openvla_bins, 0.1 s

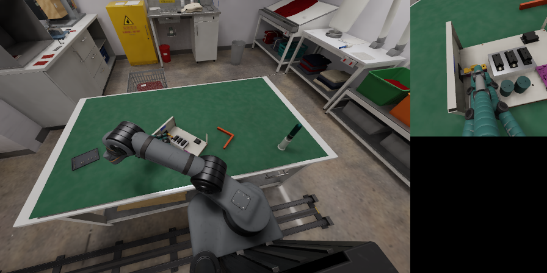R -257 0 857, 47 -26 84, 87 -5 -50, 8. Base. Camera 770, 0 -60 -80

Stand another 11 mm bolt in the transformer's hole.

128 129 128 132 129 126 11 128 128 128
